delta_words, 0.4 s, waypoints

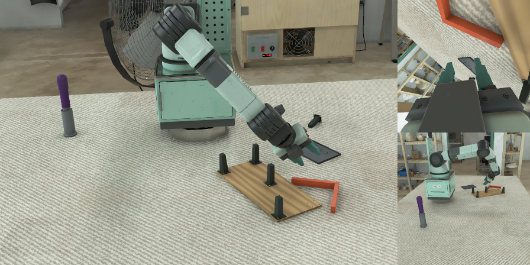R 271 758 1443, 57 68 45, -79 60 10, 44. Camera 840, -2 42 91, 100 4 0

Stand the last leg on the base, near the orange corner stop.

R right 32 away 83 tipnear 14 ccw 20 tipright 11
